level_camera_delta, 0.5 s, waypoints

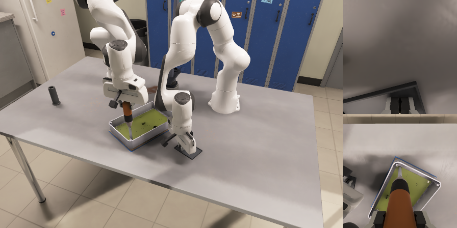R -200 642 934, 0 100 0, -93 0 37, 36. L 42 865 908, 0 100 0, -48 0 88, 3. Camera 880, 0 59 81, 100 1 0

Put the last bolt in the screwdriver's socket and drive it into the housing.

R500512501500500500464 L500499500500500500498
